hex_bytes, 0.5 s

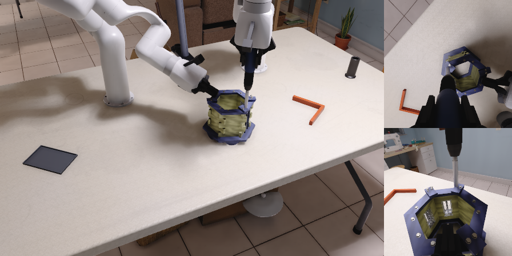R 67 656 1053, 83 35 -42, -49 11 -87, 0. L 177 487 964, 0 100 1, -95 0 32, 34. Camera 1572, 0 62 79, 100 0 0

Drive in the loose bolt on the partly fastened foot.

800800800800800800FF47FD7F7811800800800FF2
